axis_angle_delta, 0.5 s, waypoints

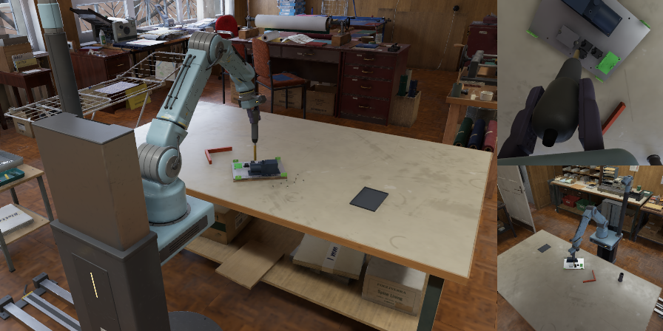R 627 16 984, -3 -25 -97, -100 9 1, 34. Base. Camera -697 -812 1543, 75 49 -44, 53 -85 -2

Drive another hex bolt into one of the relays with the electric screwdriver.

position: 0.1 0.1 -0.3; rotation: 0.50 -0.81 0.29 0.2; gripper: 2.0
